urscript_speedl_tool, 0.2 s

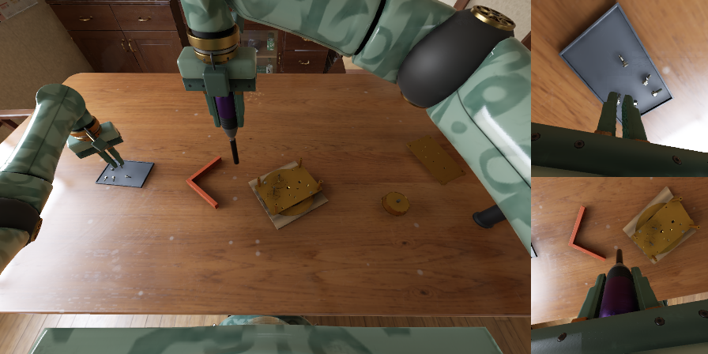R -71 263 320, 0 100 -1, 100 0 -1, 33. L -462 497 404, 0 100 0, -82 0 -58, 9. Base. Head 0 55. Camera 533, 0 82 57, 100 0 0

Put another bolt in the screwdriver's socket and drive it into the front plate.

speedl(in_tool([0.000, 0.000, 0.000, 0.00, 0.00, 0.00]), a=5) # right
rq_move(255) # right
speedl(in_tool([0.001, 0.000, 0.027, 0.00, 0.00, 0.04]), a=5) # left
rq_move(233) # left
set_base([0.000, 0.000, 0.00])
set_head([0.00, 0.00])
